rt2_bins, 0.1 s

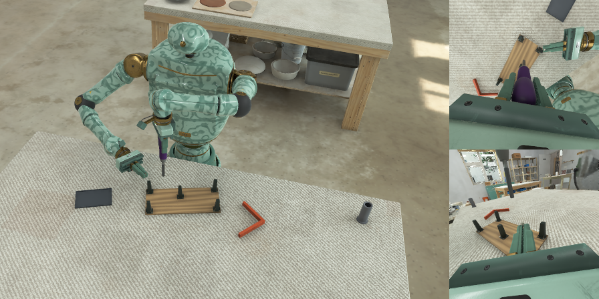R 491 -80 111, 53 84 -10, 85 -52 9, 2. L 522 14 310, 0 -1 -100, -82 -57 0, 35. Base. Camera 1794 445 1441, -76 -12 -65, -21 98 7

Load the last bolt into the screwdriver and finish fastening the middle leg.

0 124 140 131 133 129 109 254 128 128 128 128 128 128 197 128 128 128
